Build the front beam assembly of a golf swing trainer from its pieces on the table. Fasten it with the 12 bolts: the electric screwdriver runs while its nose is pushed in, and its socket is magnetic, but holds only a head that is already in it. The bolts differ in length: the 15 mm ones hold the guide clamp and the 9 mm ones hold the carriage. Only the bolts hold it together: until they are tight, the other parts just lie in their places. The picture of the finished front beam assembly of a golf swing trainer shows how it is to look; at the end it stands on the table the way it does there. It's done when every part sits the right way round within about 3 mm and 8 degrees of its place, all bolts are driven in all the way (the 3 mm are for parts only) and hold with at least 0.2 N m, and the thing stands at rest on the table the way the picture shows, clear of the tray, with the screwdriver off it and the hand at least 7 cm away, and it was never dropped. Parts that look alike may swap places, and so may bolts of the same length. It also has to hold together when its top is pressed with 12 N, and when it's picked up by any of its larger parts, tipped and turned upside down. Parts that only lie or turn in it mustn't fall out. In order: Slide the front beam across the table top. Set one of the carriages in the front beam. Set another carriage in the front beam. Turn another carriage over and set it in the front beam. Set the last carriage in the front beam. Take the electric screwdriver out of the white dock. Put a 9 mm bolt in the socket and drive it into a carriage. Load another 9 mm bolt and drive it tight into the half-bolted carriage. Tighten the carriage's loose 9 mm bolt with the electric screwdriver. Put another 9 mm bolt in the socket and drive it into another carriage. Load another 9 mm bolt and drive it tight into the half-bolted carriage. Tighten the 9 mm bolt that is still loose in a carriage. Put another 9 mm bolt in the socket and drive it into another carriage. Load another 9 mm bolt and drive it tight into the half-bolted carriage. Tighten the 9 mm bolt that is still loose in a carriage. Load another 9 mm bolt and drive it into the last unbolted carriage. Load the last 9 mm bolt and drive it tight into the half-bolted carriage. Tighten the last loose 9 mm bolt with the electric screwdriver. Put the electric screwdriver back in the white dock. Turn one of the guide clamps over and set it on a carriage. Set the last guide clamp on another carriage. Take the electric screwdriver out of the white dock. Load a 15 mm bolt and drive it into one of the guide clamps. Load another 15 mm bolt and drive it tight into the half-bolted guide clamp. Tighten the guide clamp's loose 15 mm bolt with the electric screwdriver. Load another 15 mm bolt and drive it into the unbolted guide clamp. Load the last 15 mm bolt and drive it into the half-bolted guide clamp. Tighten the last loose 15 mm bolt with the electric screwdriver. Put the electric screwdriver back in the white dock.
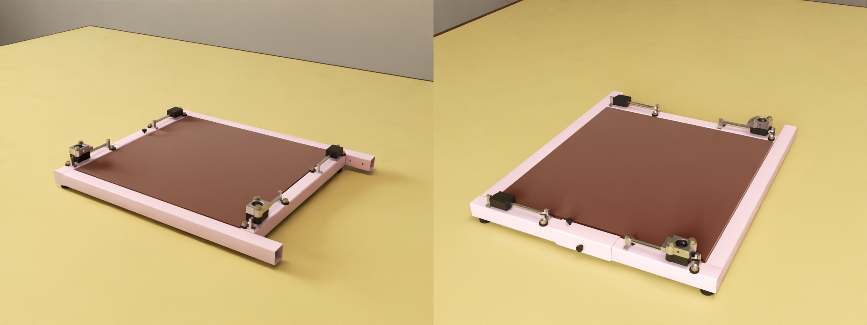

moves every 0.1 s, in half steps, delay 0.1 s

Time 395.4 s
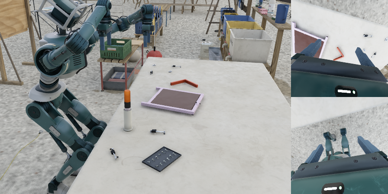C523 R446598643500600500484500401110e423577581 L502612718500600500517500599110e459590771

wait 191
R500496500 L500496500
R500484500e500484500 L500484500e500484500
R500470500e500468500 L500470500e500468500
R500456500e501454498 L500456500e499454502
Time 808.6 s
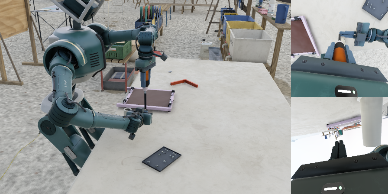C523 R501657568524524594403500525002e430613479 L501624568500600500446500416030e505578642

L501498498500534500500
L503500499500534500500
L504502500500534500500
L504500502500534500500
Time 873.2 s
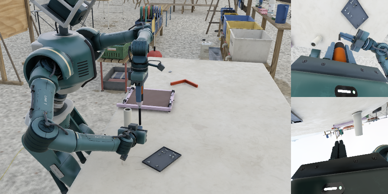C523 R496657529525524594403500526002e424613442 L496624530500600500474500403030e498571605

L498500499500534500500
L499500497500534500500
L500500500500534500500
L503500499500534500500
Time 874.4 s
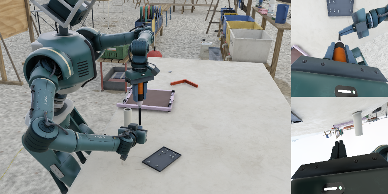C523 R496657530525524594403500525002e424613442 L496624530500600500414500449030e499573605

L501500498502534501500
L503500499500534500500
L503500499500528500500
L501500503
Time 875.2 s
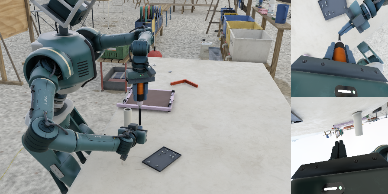C523 R496657529525524594403500526001e424613442 L496624530499600500409499458030e499574605

L500500500503434499500
L500500500503436499500
L500500500500436500500
L500500500500434500500
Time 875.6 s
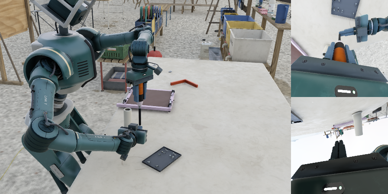C523 R496657529525524594403500526001e424613442 L496624530500600500440500420030e499572605

L500500500501434498500
L499502497503434499500
L501502498501450498500
L500500500500482500500
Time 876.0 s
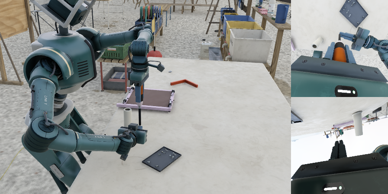C523 R496657529525524594403500526002e424613442 L496625529499600500483500401030e498570604

L499498502500506500500
L500498500
L500500500
hold
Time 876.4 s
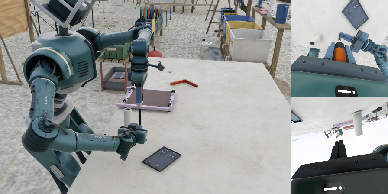C523 R496657529525523594403500526002e424613442 L496625529499600500484500401030e498571604

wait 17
L500498500
R500500500500500500514
R498500499500500500505
L500496500
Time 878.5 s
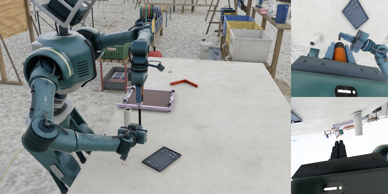C523 R496657529525523594403500526007e424613442 L496625529499600500484500401030e498571604

L500492500
L500486500
L500478500
L500474500
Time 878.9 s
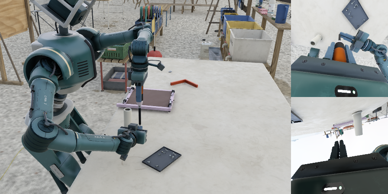C523 R496657529525523594403500526003e424613442 L496623530500600500484500401030e498569604

L498478499
L498484499
hold
hold
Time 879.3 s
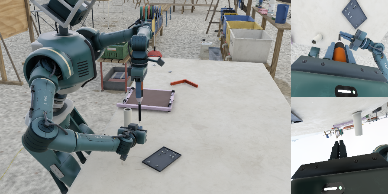C523 R496657529525523594403500526003e424613442 L496619529500600500484500401030e497568604

hold
hold
hold
hold
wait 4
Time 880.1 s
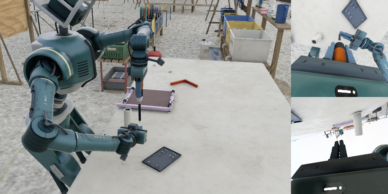C523 R496657529525523594403500526003e424613442 L496619529500600500484500401030e497568604

hold
hold
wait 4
L500496500
R498500495 L500494500
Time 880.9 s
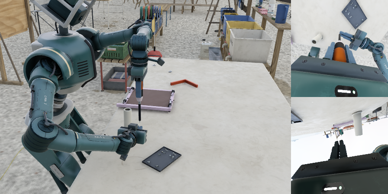C523 R496657529525523594403500526003e424613442 L496619529500600500484500401030e497568604

R496498486 L500492500
R497496476498500504500 L500490504
R499494472496502512506 L498490512
R504496472492508523500e498466492 L497496530
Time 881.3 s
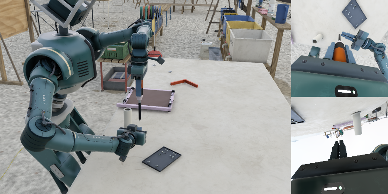C523 R495656525525526593404497526008e422611441 L496617531500600500484500401030e497567605

R510502478487512536500 L496500550
R518506487481518549500 L491502572
R526510494478522558500 L486504588
R530508496476528562500 L488506598
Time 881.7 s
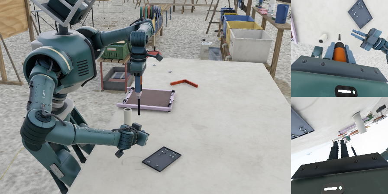C523 R499657522524545586413470540009e426603440 L494618545500600500484500401030e500566620

R530508496476532562500 L492508603
R528510495476538557500 L496510605
R526512494473540554500 L495508606
R524512493471544553500 L496508605
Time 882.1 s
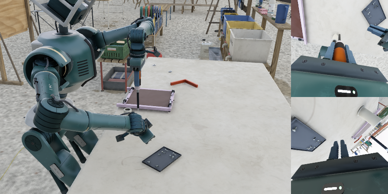C523 R505659521519569570445448566009e437594442 L492620567500600500484500401030e500568642

R523514492472546551500e563442530 L494506604
R520520493473550547500 L490506603e465518602
R517524493471554541500e565444544 L488506603
R514530491467556539500e563458548 L490506603
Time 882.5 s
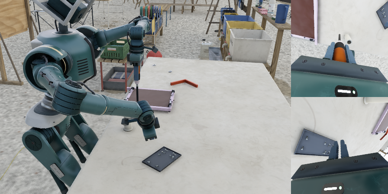C523 R510664519513589544497456590009e450583449 L490622592500600500484500401030e492573664

R516524491468556535500e557474547 L490498602
R514530491468558530500e555494546 L488504603
R512530491468560526500e552498546 L488508607
R512526491468558521500e548506546 L488510607
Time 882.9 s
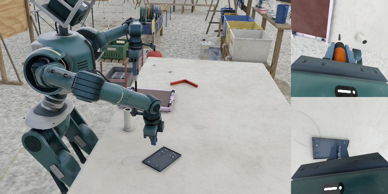C523 R513670517507598521538478590009e462579459 L488623611500600500484500401030e476578685

R509522491470552518500 L486510602
R507516492475540512500 L487508600
R506510494483528507500 L486506602
R504504497492514502500 L486508602
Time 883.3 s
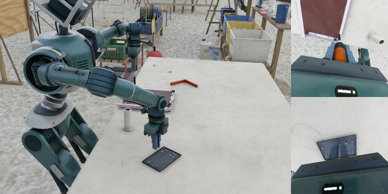C523 R515674515501600502565498576009e469580468 L485625633499600500484500401030e453585700

R500502500497506501500 L489510601
L491510600
R500500500 L494508604e401528510
L494508604
